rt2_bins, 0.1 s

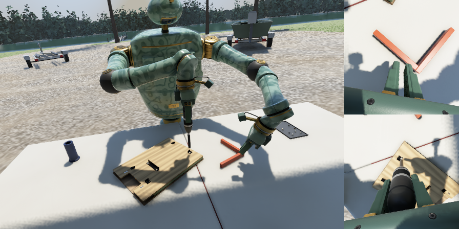R 483 9 199, 0 -1 -100, 99 -11 0, 35. L 568 207 60, -28 -36 -89, -78 63 -1, 10. Base. Camera 1126 -124 534, -89 10 -44, 15 98 -9

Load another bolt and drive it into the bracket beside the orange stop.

0 128 128 128 128 128 128 254 123 145 127 133 123 115 232 128 128 128
